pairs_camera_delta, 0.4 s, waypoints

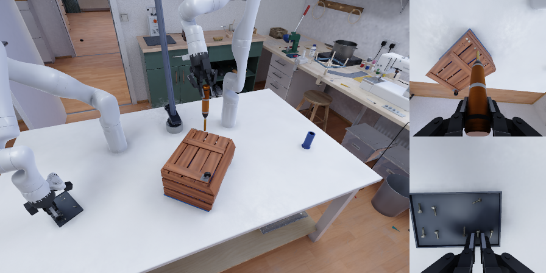R -574 303 827, -2 77 64, 77 42 -47, 8. L 5 -189 889, 21 95 24, 88 -29 38, 31. Camera 807, 3 -77 -64

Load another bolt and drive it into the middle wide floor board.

R: position x=+0 y=+1 z=+1 grip=+1 | L: position x=+0 y=+3 z=+3 rotation rx=+0.0 ry=+0.1 rz=+0.0 grip=-30
